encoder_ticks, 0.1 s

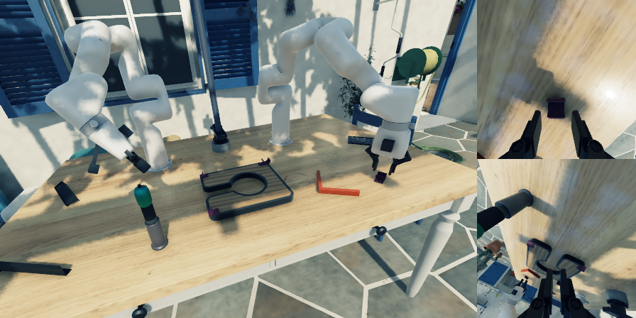R joints 12 -20 -29 146 28 57 37, 415 -330 190, 11 53 -84, -91 -29 -30, 10. L joints 11 29 -33 114 23 44 85, 557 500 57, 0 -1 -100, 87 50 -1, 43. Camera 1072 -184 487, -86 22 -46, 29 95 -8
2188,1818,1719,3709,2365,2697,2466,10,2178,2373,1678,3347,2310,2545,3014,43

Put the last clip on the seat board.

2127,1839,1687,3689,2310,2752,2513,10,2180,2372,1677,3354,2311,2534,3014,43
